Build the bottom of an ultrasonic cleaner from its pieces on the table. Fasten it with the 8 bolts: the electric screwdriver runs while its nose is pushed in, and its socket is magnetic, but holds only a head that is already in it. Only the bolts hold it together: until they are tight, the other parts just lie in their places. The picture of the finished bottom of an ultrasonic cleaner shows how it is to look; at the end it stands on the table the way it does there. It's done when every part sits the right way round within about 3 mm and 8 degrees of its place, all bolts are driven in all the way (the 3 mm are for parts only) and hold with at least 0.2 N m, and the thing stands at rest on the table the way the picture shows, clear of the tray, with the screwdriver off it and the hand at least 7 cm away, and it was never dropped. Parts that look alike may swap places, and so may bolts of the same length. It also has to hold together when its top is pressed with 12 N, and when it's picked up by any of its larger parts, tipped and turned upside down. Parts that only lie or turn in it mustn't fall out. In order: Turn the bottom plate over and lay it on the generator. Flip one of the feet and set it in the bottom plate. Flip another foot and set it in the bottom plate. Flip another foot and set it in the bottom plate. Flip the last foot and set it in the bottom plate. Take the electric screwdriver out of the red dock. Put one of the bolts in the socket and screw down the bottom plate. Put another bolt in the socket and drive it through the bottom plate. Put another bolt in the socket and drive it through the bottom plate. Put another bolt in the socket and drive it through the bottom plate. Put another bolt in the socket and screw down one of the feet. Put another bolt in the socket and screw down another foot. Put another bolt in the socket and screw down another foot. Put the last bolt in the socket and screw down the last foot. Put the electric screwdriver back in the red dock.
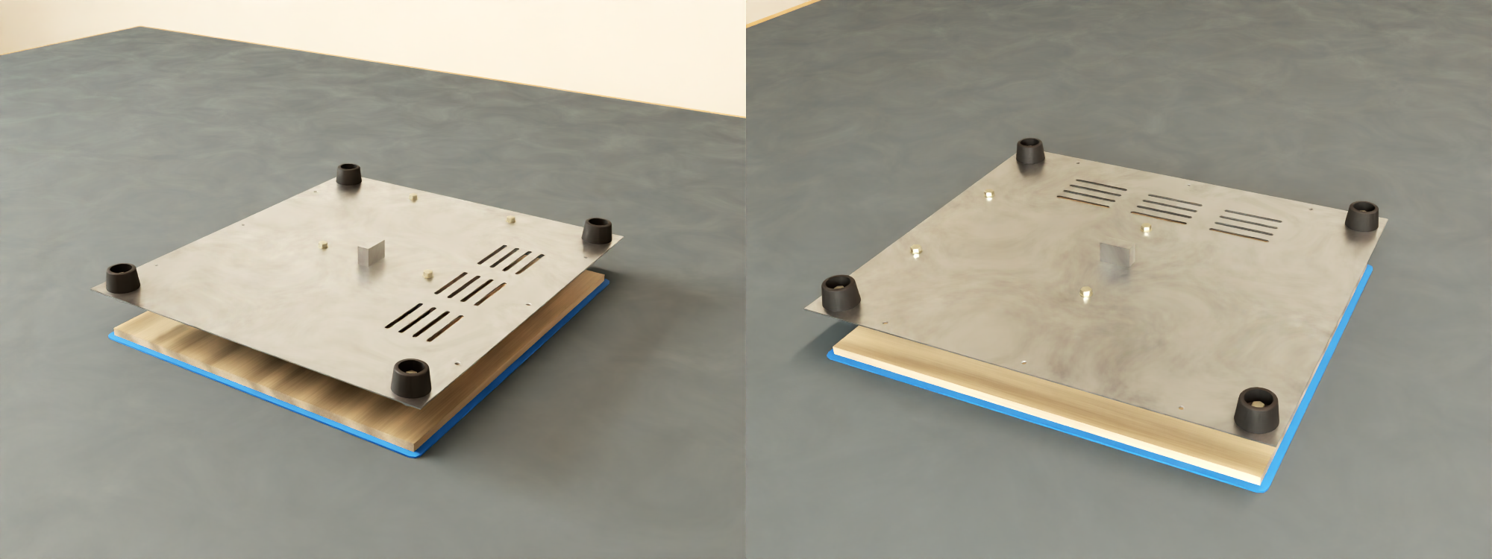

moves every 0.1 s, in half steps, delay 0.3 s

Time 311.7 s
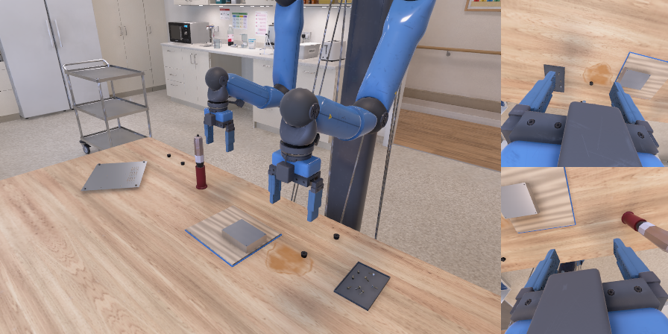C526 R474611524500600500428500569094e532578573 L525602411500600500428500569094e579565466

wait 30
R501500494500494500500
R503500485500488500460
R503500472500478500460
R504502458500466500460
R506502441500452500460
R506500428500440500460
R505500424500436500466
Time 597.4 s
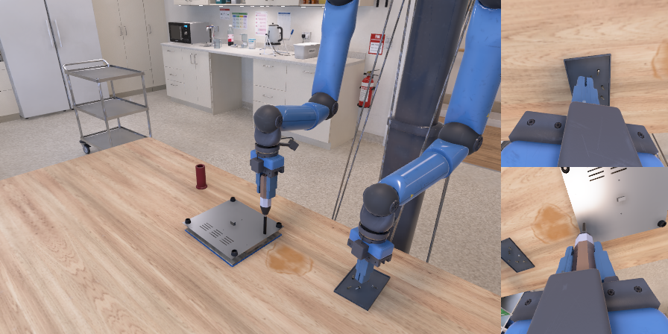C526 R513626468500600500437500578033e562577530 L572656413496600498448500585002e638578458

R501508502
hold
hold
hold
R500508500
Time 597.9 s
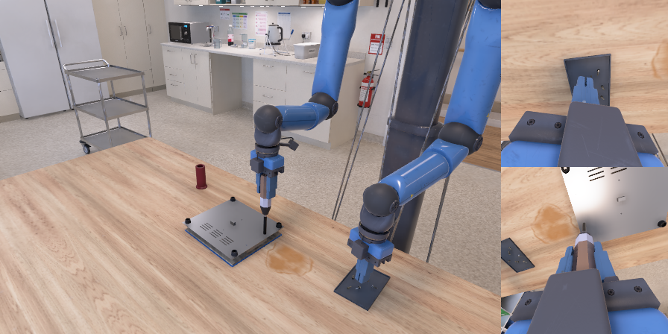C526 R513626468500600500437500578033e562577531 L572656413496600498448500585002e638578458

hold
R501508502
hold
hold
hold
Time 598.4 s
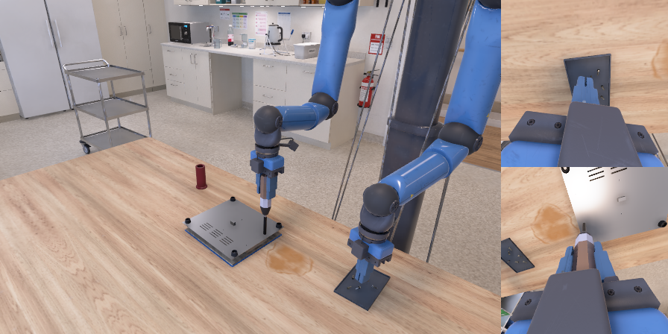C526 R513627468500600500437500578033e562577531 L572656413496600498448500585002e638578458

hold
hold
hold
hold
R501508502
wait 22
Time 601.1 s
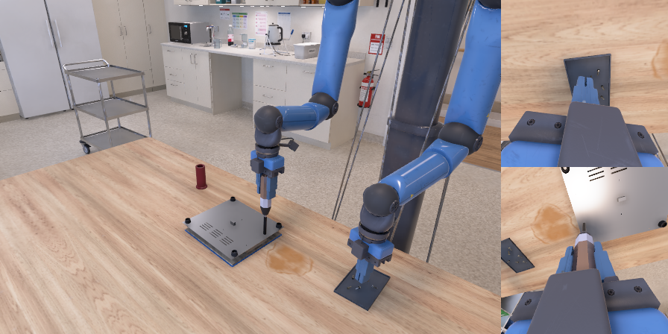C526 R513627468500600500437500578033e562577531 L572656413496600498448500585002e638578458

hold
hold
hold
hold
hold
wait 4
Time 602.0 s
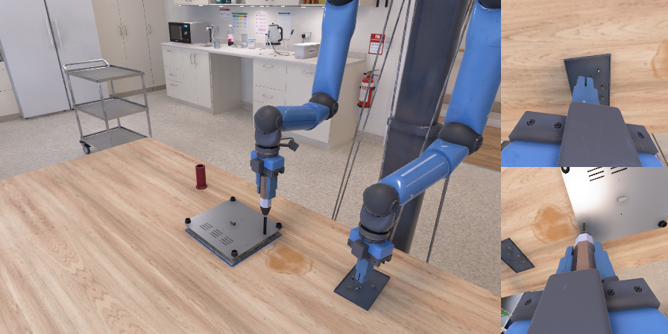C526 R513627468500600500437500578033e562577531 L572656413496600498448500585002e638578458

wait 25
L497500503500498500500
L494500505501494502500
R501504502 L488500510505488503500
R501502502 L480500516511478507500
R501498502 L471500524516468507500
R501494502 L457500535523456509500
R501492502 L450500543529446510500
R503488500 L450502546532444507500
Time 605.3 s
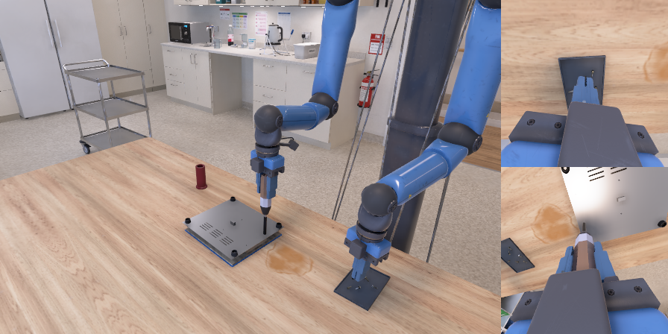C526 R513626468500600500437500578033e562577531 L569656415493600502439495579002e638578458

R502480499 L451502545533444506500
R502474499 L453502541535444505500
R502474499 L452502539538446502500
R502474499497500497500 L452500542538448500500
R500476500492500494500 L452500542539450497500
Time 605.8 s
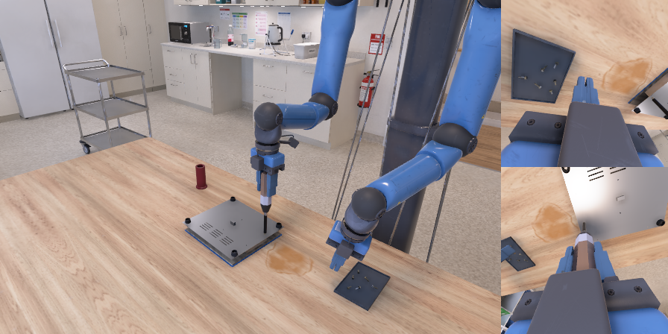C526 R513624468500600500437500578033e562577531 L556657426481596521411474537002e633578455

R501478502487500490500 L455500542542450494500
R504480502479500484500 L453496541543452493500
R506482501471502477500 L452496539544454490500
R507484499467502475500 L452496539544458490500
R506488498467500475500 L460498533536466491500
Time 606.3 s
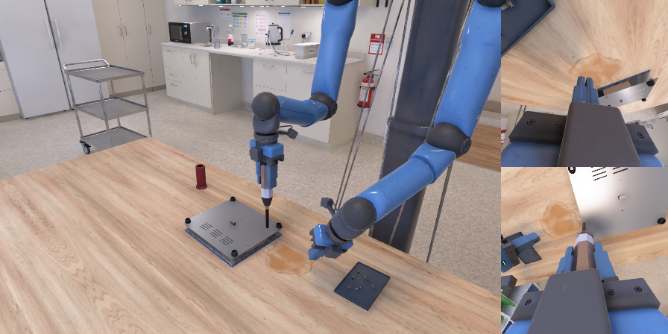C526 R513618468505600495437507578033e561577531 L543657438466584542406473479002e626577451

R506494498472500479500 L472498526526476491500
R509502495480500482500 L483498517518484493500
R511508494487500490500 L492498509510490497500
R508512494493500495500 L498498504
R506512495
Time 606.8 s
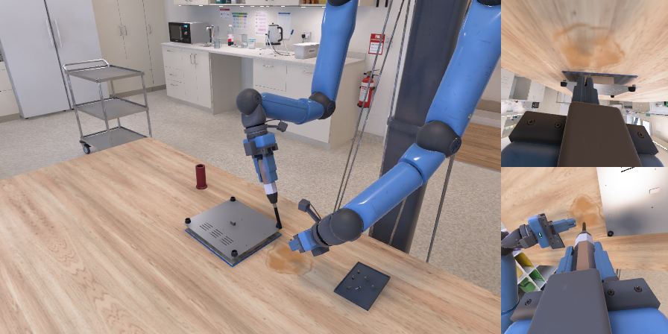C526 R515615468528590465444544570033e561577536 L530657448456570556420498440002e617574447

R503508495
R503506497
hold
hold
hold
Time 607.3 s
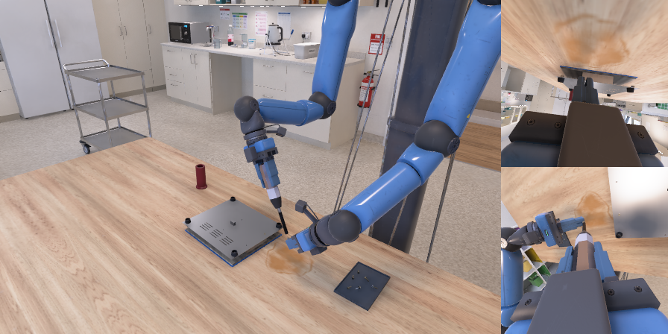C526 R516618466531587462446549568033e562577536 L530657448455568557422500438002e617574447

hold
hold
hold
hold
L501498502
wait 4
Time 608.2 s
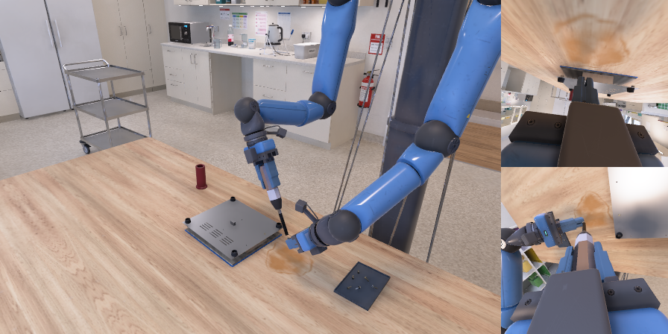C526 R517619466531587462446549568033e562577536 L530656449455568557422500438002e617574447

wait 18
R503500497
R505504496
R505506496
R503502497
R502500499
R500502497
hold
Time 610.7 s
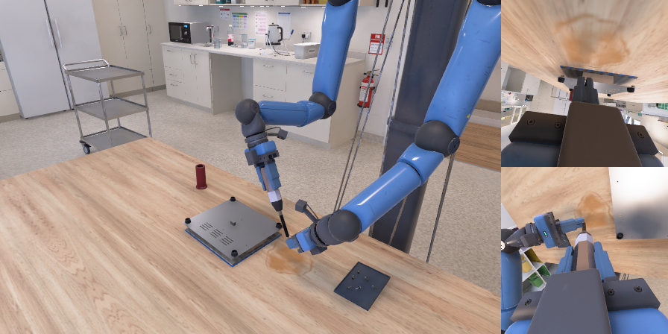C526 R517620465531587462446549568033e562577536 L530656448455568557422500438002e617574447

R501500502
R501500502
hold
R502500499
R500500497
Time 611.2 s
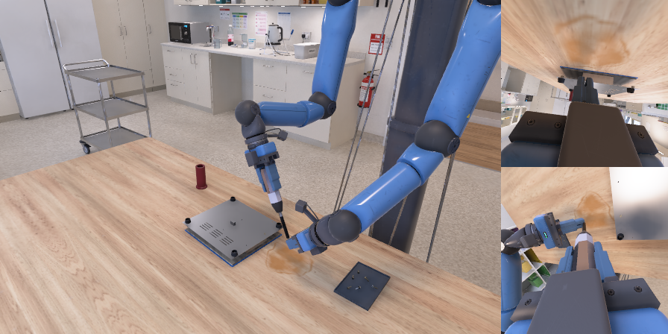C526 R517620465531587462446549568033e562577536 L530657448455569557422500438002e617574447

R497500497
R497500500
R497500503
R501502504
R504500505
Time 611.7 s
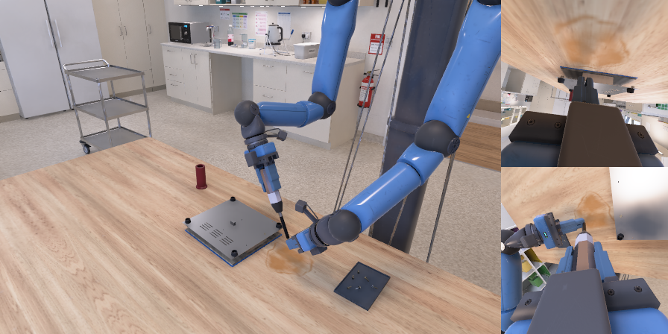C526 R517621464532587462446550568033e562577535 L530657448455569557422500438002e617574447

R505498503
R504498499
R505498496
R501498494
R499500496
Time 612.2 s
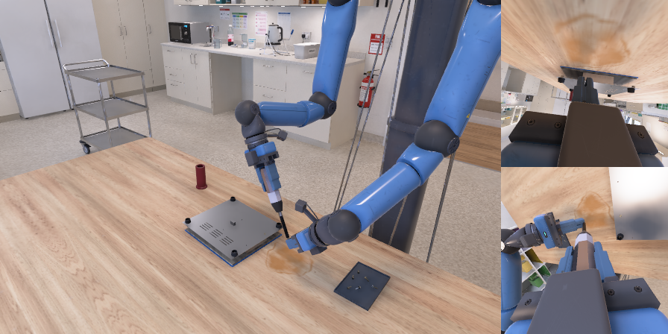C526 R517621465531587461446550568033e563577536 L530657449455569557421500438002e617574447

R500502497
R503506500497500500500 L500498500503500500500
R504508499
R507510496 L500496503501500502500
R508508494
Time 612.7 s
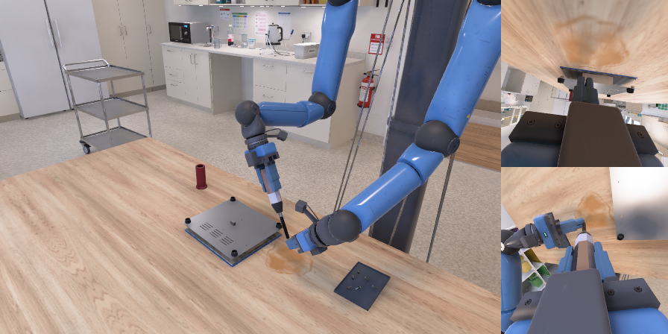C526 R517621464531587462446549568033e562577535 L530657448455569557422500438002e617574447

R508504494
R505498496
R502496499
R500496500
hold
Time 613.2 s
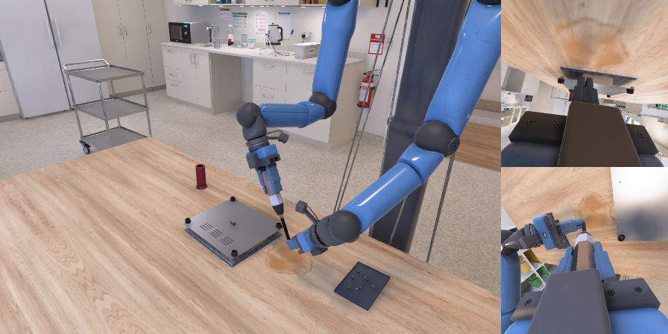C526 R518622464531587462446549568033e562577536 L530657448455569557422500438002e617574447

hold
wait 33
L500498503501500502514
R502498499 L500498503501500502512
R500498500
R497496500 L500498503
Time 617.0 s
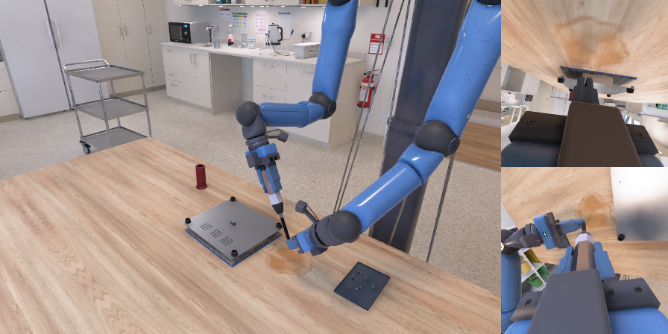C526 R518621464531587462446549568033e562577536 L530657448455568557422500438002e617574447

hold
hold
R501494502
R500494503
R498494504
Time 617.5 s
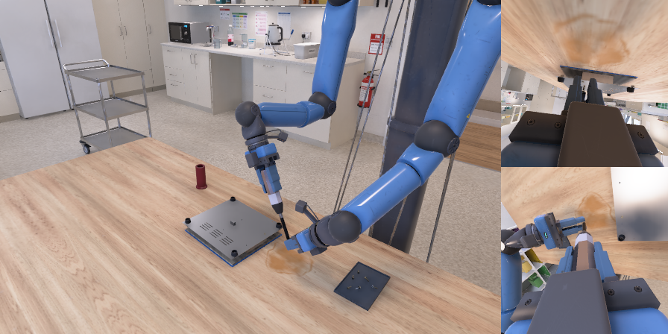C526 R517621464531587461446550568033e562577536 L530657448454568558422500438014e617574447

R498492504
R498488504
R495484507
R494480508
R494478508
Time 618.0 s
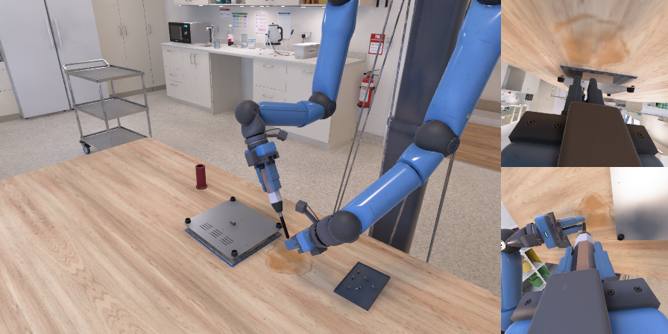C526 R517620465531587461446550568033e562577536 L530657448454568558422500438014e617574447

R492484509501500502500 L503498500499500498500
R488492507504500502500 L506494498496500498500
R481496505505500503500 L516492492492502496497
R473496504508500506500 L533492483486504493507
R461496509513500510500 L551494477480504488500
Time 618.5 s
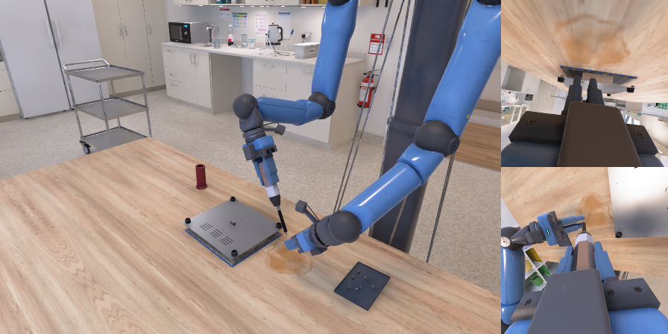C526 R515616467531587462446549568033e561577535 L530656448455569557422500438014e618575448

R447498515517500514500 L565498472473506486500
R437500518520500518500 L580500465466508481500
R434498518522500518500 L592498458461510478500
R435496515521500516500 L600500455458510475500
R436498516520500518500 L604502454460512473500
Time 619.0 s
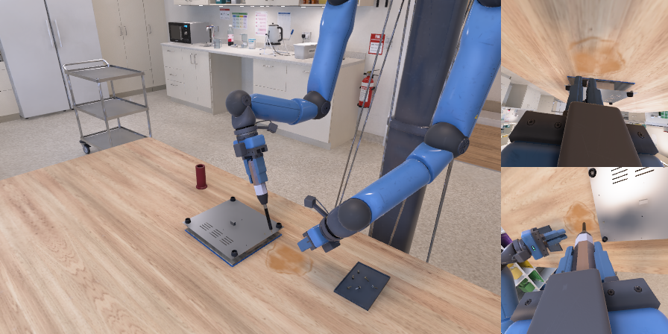C526 R506616469524593471442537573033e556576532 L541655443463580547419497441011e627577452

R439500514518500516500 L601504456460512473500
R445498512517500514500 L592506458463512474500
R454500510516500513500 L577510465468510477500
R464508506510500510500 L562516472476508483500
R477512503508500506500 L542520481484506487500
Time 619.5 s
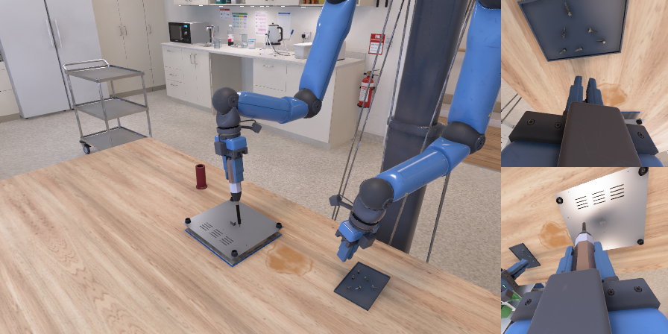C526 R486616473507599492438510578033e545572524 L570655430490599512413497452011e645578462

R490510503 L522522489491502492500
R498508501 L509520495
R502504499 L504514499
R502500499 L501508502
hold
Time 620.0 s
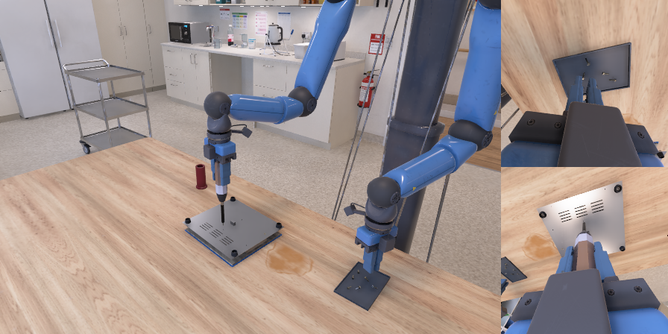C526 R479619475500600500438500578033e543570522 L583660425502600496410501456011e648578464

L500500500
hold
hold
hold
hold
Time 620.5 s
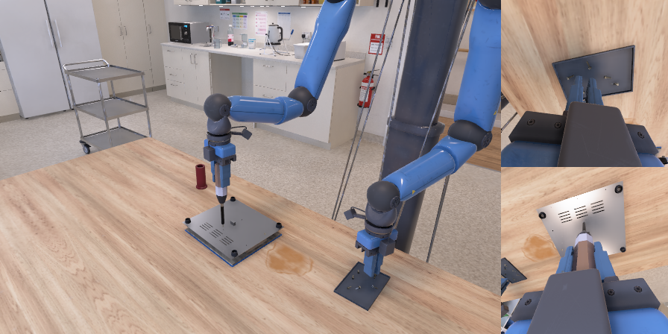C526 R479620474500600500438500578033e543570522 L583662425502600496410500456011e648578464

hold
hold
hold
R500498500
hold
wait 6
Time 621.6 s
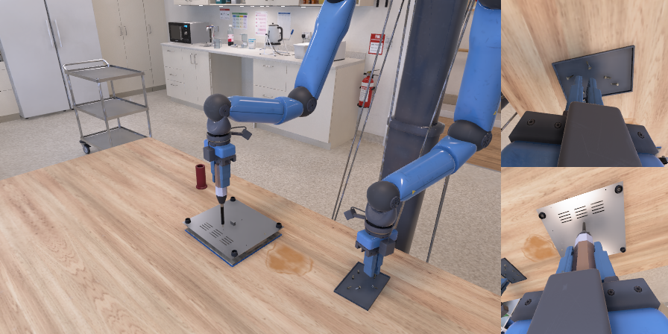C526 R479620474500600500438500578033e543570522 L583662425502600496410500456011e648578464

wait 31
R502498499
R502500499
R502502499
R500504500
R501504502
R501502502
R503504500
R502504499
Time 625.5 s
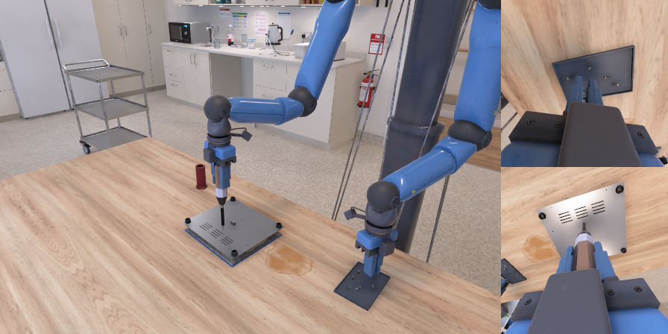C526 R479622474500600500438500578033e543570522 L583662425502600496410500456011e648578464

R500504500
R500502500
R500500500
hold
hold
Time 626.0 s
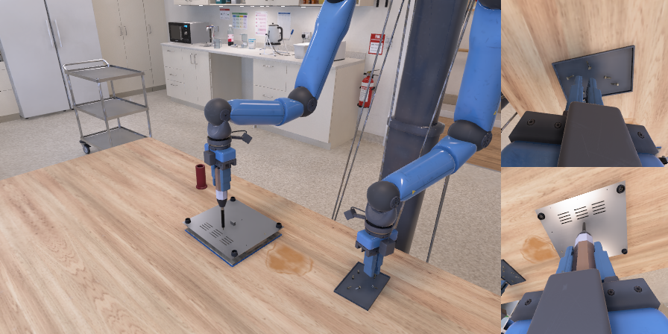C526 R479624474500600500438500578033e543571522 L583662425502600496410500456011e648578464

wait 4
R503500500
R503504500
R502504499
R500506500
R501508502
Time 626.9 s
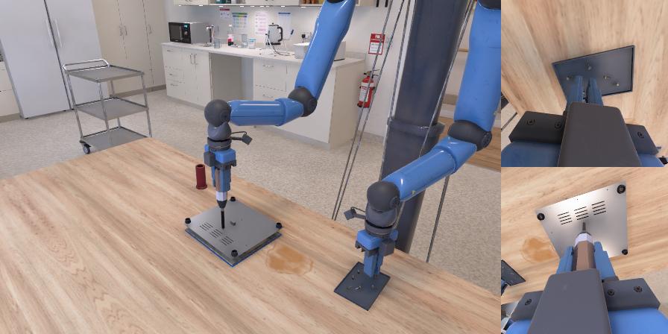C526 R479624474500600500438500578033e543571522 L583662425502600496410500456011e648578464

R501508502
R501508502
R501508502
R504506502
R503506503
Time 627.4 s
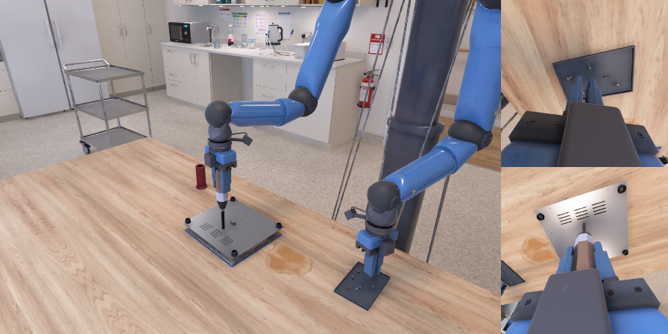C526 R479625474500600500438500578033e543571522 L583662425502600496410500456011e648578464

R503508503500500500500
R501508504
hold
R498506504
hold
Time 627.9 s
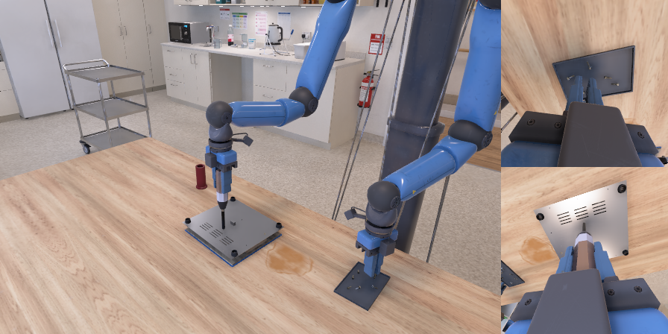C526 R480625474500600500438500578033e544571522 L583662425502600496410500456011e648578464

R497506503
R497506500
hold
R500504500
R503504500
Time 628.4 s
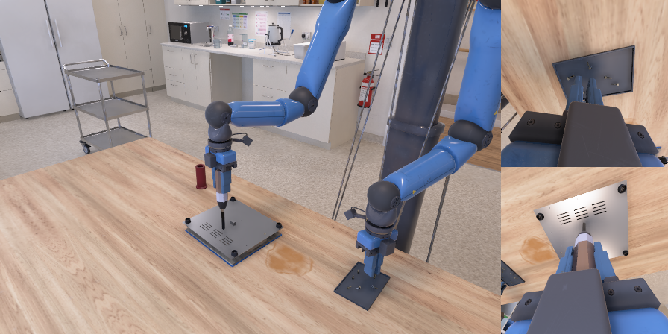C526 R479625474500600500438501578033e543571522 L583662425502600496410500456011e648578464

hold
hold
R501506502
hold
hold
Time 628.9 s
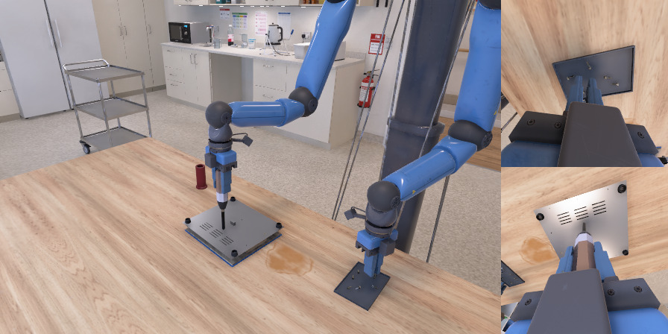C526 R479625474500600500438500578033e543571522 L583662425502600496410500456011e648578464

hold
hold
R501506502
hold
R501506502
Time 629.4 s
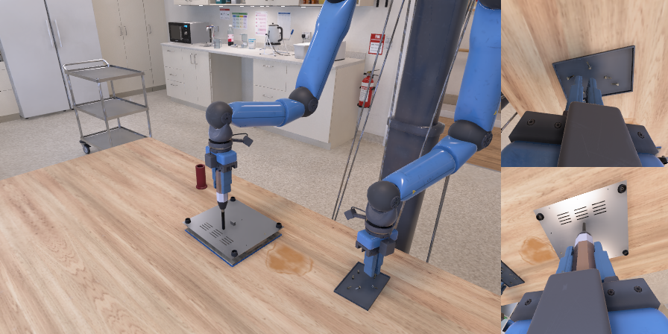C526 R479626474500600500438500578033e543571522 L583662425502600496410500456011e648578464

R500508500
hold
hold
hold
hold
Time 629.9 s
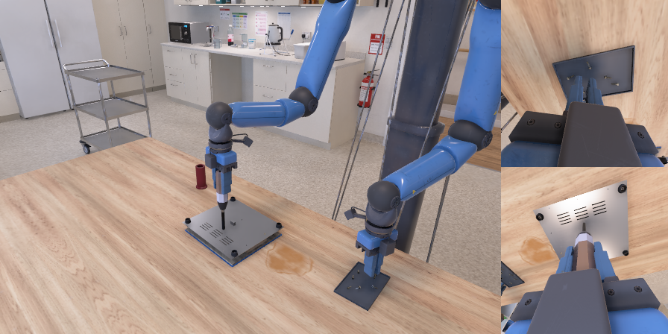C526 R479626474500600500438500578033e543571522 L583662425502600496410500456011e648578464

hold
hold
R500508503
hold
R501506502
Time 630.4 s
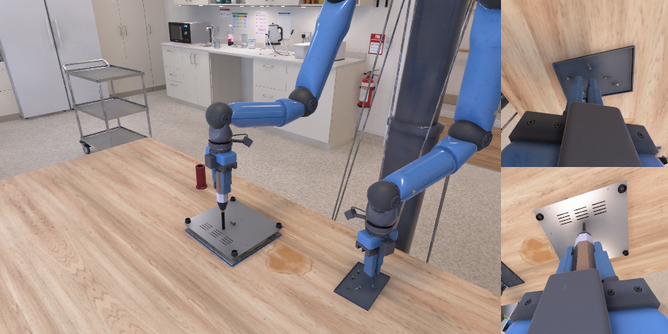C526 R479626474500600500438500578033e543571522 L583662425502600496410500456011e648578464

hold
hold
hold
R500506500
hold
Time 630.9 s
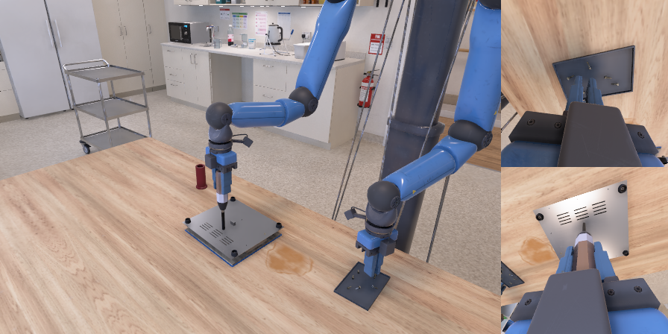C526 R479626474500600500438500578033e543571522 L583662425502600496410500456011e648578464

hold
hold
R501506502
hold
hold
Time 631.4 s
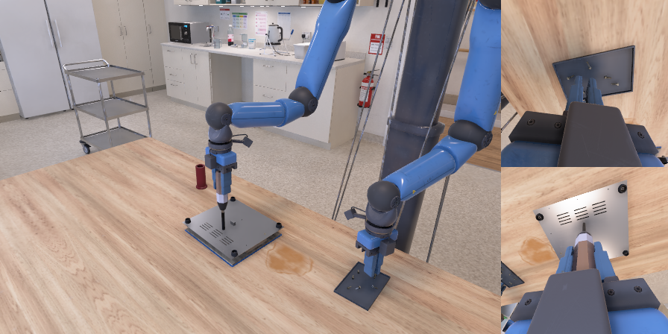C526 R479626474500600500438500578033e543571522 L583662425502600496410500456011e648578464

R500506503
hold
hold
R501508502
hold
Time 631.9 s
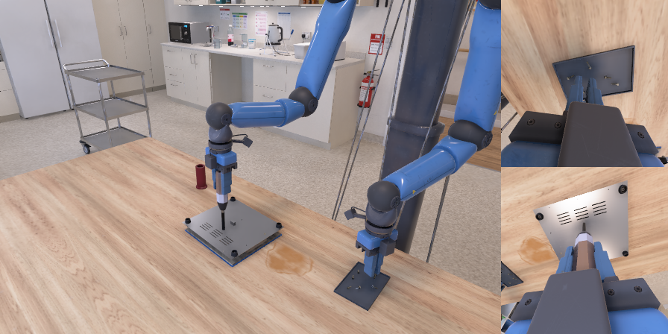C526 R479626474500600500437500578033e543571522 L583662425502600496410500456011e648578464

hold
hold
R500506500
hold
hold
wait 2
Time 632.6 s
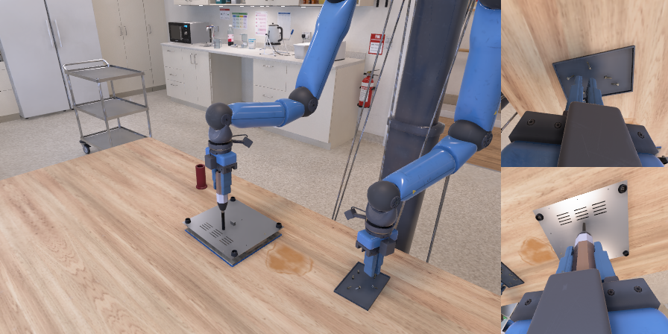C526 R479626474500600500438500578033e543571522 L583662425502600496410500456011e648578464

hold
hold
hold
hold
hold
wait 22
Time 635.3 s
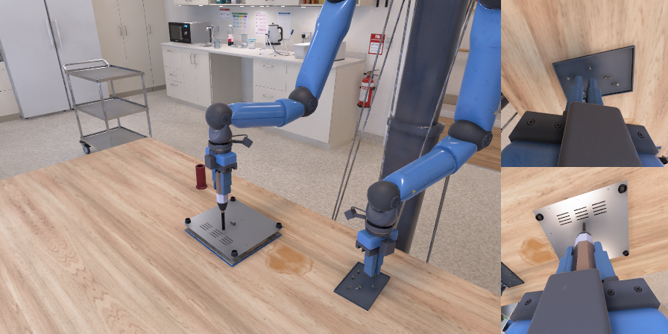C526 R479626474500600500438500578033e543571522 L583662425502600496410500456011e648578464

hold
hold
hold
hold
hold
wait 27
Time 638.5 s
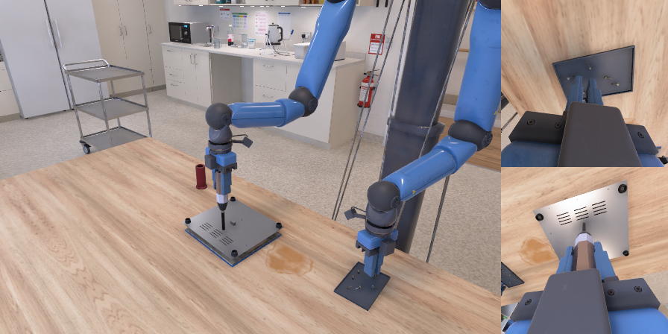C526 R479626474500600500438500578033e543571522 L583662425502600496410500456011e648578464

L499494498499502498500
L499486498499504498503
L498482501500510500500
L498480504501520502500
L501480504500532500500
L504482505500544500496
L505490503500556500500
